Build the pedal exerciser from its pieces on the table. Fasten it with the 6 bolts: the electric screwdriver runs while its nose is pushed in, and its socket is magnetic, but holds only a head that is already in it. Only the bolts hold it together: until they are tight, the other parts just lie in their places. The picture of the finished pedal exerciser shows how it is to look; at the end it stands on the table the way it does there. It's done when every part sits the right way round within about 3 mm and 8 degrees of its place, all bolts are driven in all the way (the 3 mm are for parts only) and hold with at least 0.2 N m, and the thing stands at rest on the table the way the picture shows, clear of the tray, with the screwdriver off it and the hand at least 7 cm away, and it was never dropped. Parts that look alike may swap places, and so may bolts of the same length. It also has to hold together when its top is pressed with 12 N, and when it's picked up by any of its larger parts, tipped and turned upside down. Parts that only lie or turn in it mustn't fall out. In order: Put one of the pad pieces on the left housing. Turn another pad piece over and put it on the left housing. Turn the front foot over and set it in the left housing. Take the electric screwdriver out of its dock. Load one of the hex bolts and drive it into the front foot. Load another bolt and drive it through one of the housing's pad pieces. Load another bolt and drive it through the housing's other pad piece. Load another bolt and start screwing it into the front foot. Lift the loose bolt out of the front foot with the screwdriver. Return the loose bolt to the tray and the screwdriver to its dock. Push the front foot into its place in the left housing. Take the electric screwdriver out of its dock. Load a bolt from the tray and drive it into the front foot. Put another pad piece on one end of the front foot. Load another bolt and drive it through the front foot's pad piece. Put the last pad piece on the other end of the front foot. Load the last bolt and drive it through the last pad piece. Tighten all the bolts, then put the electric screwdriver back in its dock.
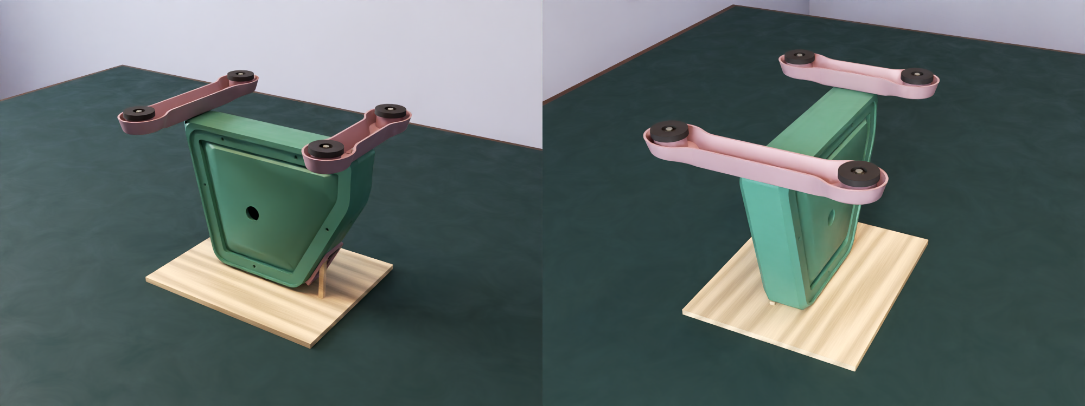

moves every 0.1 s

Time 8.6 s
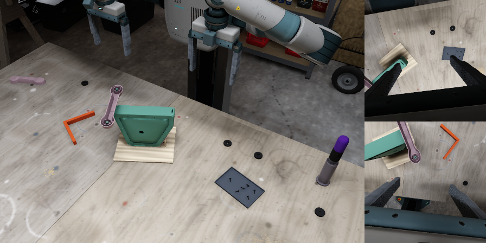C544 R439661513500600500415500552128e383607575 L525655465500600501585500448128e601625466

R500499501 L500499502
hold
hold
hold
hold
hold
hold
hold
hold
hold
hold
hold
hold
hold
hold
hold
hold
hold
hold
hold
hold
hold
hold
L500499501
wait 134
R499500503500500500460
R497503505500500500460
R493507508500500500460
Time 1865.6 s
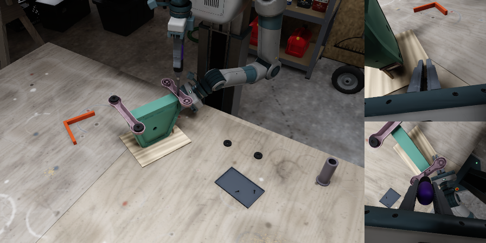C544 R499660490497600499519502598033e426582530 L481738504421556475471500596008e599719571

hold
hold
hold
hold
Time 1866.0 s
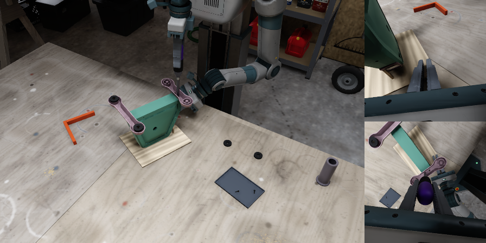C544 R499660490497600499519502598033e426582530 L481738504421556475471501596008e599719571

hold
hold
hold
hold
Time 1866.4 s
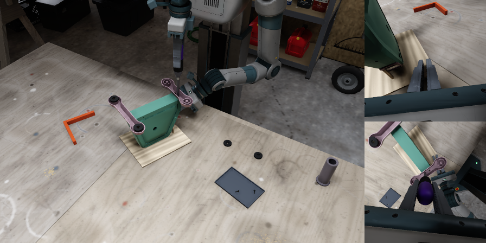C544 R499660490497600499519502598033e426582530 L481738504421556475471501596008e599719571

hold
hold
hold
hold
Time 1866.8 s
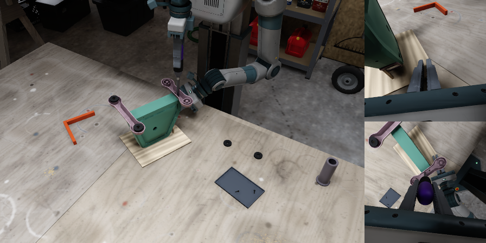C544 R499660490497600499519502598033e426582530 L481738504421556475471501596008e599719571

hold
hold
hold
hold
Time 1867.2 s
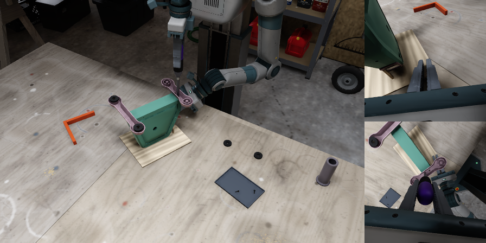C544 R499660490497600499519502598033e426582530 L481738504421556475471501596008e599719571

hold
hold
hold
hold
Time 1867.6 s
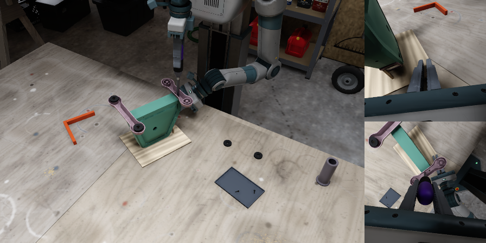C544 R499660490497600499519502598033e426582530 L481738504421556475471501596008e599719571

hold
hold
R500499498502500500500
R502499498502500504500
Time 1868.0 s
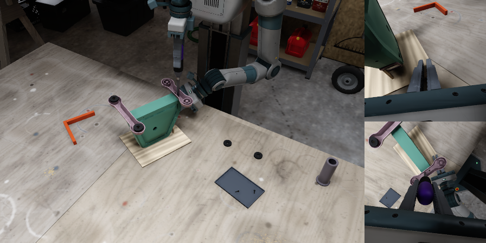C544 R499660490497600499519502598033e426582530 L481738504421556475471501596008e599719571

R504500498503500504500
R506501498
R504503498
R503506498
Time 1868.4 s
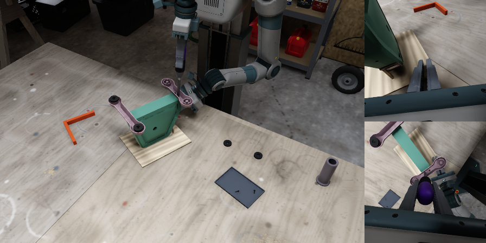C544 R500660490492600499518502598033e430581528 L481738504421556475471501596008e599719571

R501508498
R500509498502500499500
R500508498
hold
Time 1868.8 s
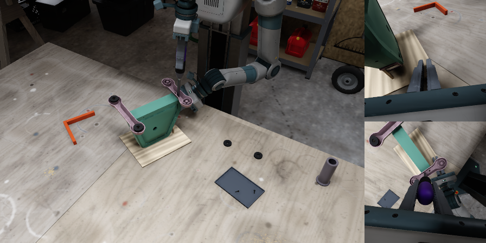C544 R500661489492600499517502599033e431582527 L481738504421556475470501596008e599719571

hold
hold
hold
hold
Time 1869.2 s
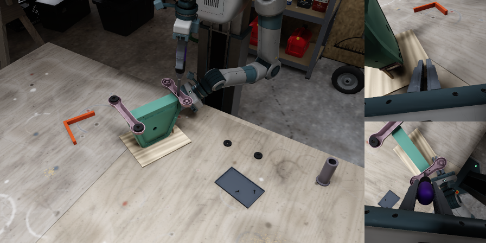C544 R500661489491600500518502598033e431582527 L481738504421556475470501596008e599719571

R499502499501500497500
R497497499501500495500
R495495500501500493500
R493495500501500492500
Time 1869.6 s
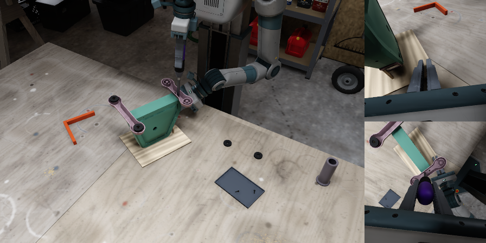C544 R500660490494600499518502598033e429582528 L481738504421556475471501596008e599719571

R494497500501500493500
hold
hold
hold
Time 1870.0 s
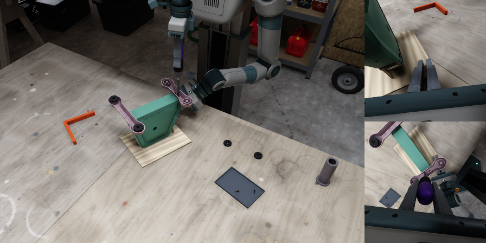C544 R499660490496600498518502598033e426582530 L481738504421556475471500596008e599719571

hold
hold
hold
hold
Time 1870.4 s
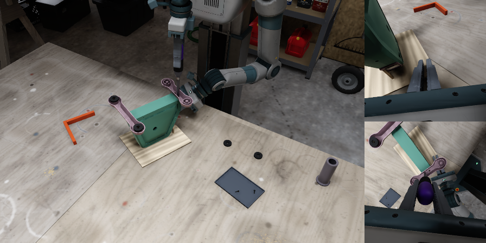C544 R499660490496600498518502598033e426582530 L481738504421556475471500596008e599719571

hold
hold
hold
hold
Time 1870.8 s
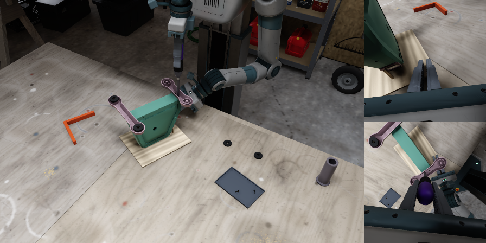C544 R499660490496600498518502598033e426582530 L481738504421556475471500596008e599719571

hold
hold
hold
hold
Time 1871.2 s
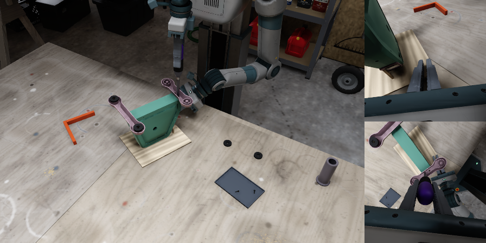C544 R499660490496600498518502598033e426582530 L481738504421556475471500596008e599719571

hold
hold
hold
hold
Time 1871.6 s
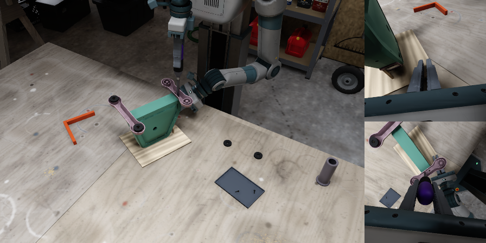C544 R499660490497600498518502598033e426582530 L481738504421556475471500596008e599719571

hold
hold
hold
hold
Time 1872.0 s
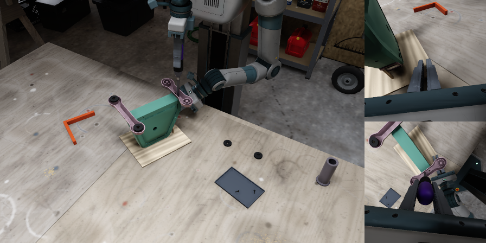C544 R499660490497600498518502598033e426582530 L481738504421556475471500596008e599719571

hold
hold
hold
hold
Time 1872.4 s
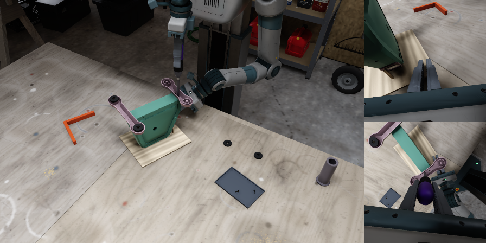C544 R499660490497600498518502598033e426582530 L481738504421556475471500596008e599719571

hold
hold
hold
hold
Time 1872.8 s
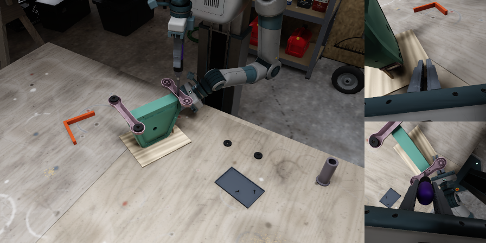C544 R499660490497600498518502598033e426582530 L481738504421556475471500596008e599719571

hold
hold
hold
hold
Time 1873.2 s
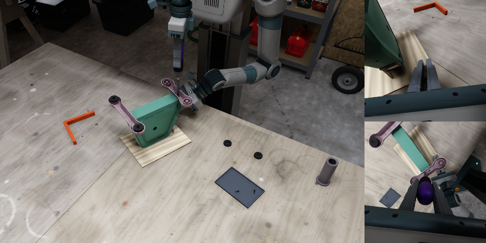C544 R499660490497600498518502598033e426582530 L481738504421556475471500596008e599719571

hold
hold
hold
hold
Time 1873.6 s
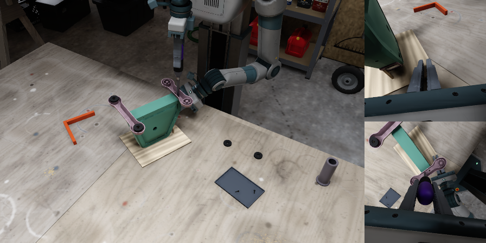C544 R499660490497600498518502598033e426582530 L481738504421556475471500596008e599719571

hold
hold
hold
hold
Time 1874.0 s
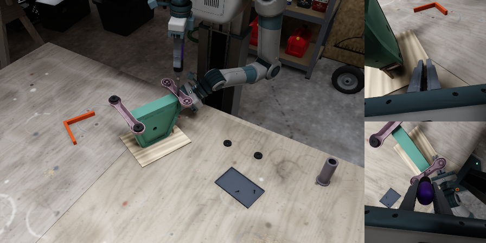C544 R499660490497600498518502598033e426582530 L481738504421556475471500596008e599719571

hold
hold
hold
hold
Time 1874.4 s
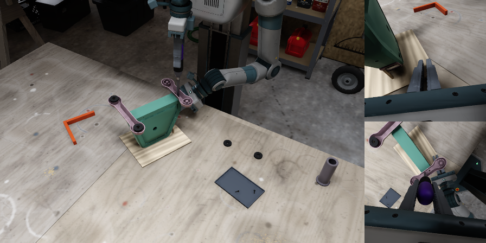C544 R499660490497600498518503598033e426582530 L481738504421556475471500596008e599719571

hold
hold
hold
hold
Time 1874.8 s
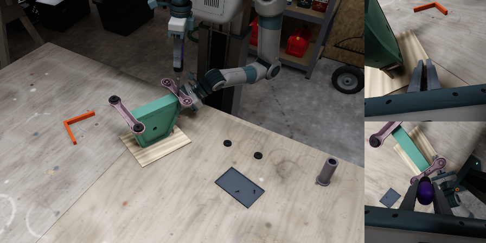C544 R499660490497600498518503598033e426582530 L481738504421556475471500596008e599719571

hold
hold
hold
hold
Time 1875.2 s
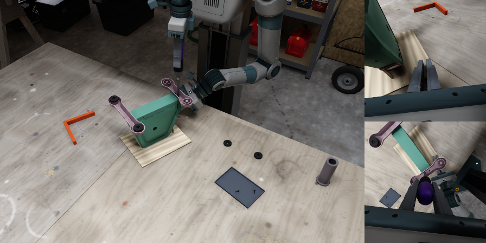C544 R499660490497600498518502598033e426582530 L481738504421556475471500596008e599719571

hold
hold
hold
hold
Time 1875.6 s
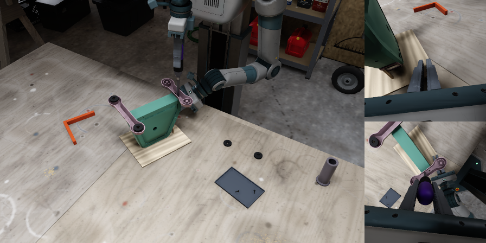C544 R499660490497600498518503598033e426582530 L481738504421556475471500596008e599719571

hold
hold
hold
hold
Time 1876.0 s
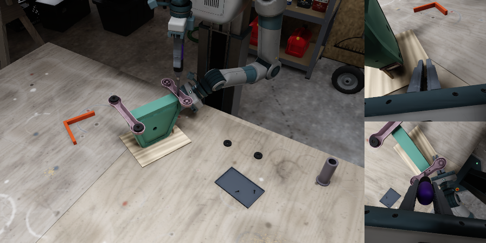C544 R499660490497600498518503598033e426582530 L481738504421556475471501596008e599719571

hold
hold
hold
hold
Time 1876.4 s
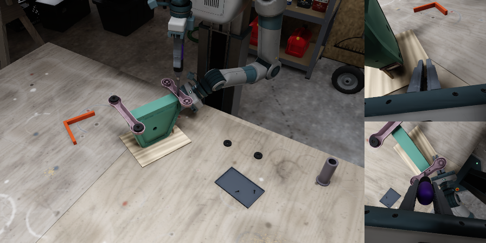C544 R499660490497600498518503598033e426582530 L481738504421556475471500596008e599719571

L502527502
L502528502
L502529502
L503529502
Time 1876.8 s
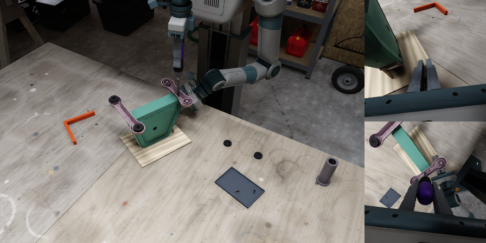C544 R499660490496600498518503598033e426582530 L481738504421556475471500596008e599719571

L503530502
L504531502
hold
hold
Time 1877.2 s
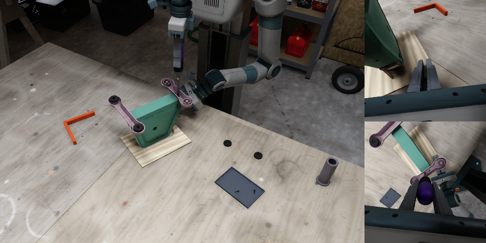C544 R499660490497600498518503598033e426582530 L481738504420555475471500596008e599719571

hold
hold
hold
hold
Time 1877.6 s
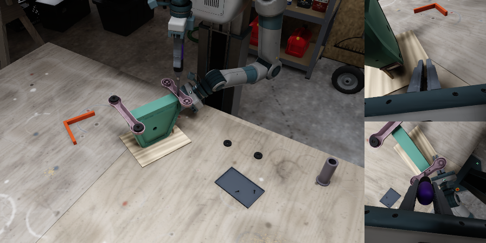C544 R499660490497600498518503598033e426582530 L481738504420555475471500596008e600719571

hold
hold
hold
hold
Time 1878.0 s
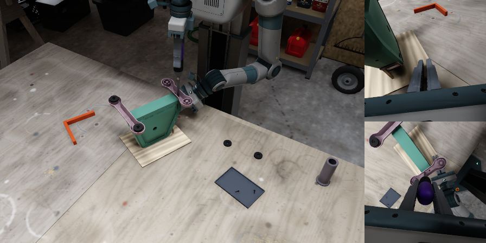C544 R499660490497600498518503598033e426582530 L481738504420555475471500596008e600719571

hold
hold
hold
hold
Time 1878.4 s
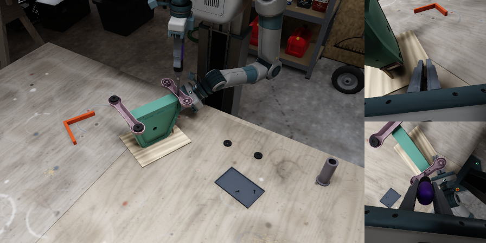C544 R499660490497600498518503598033e426582530 L481738504420555475471500596008e600719571

hold
hold
hold
hold
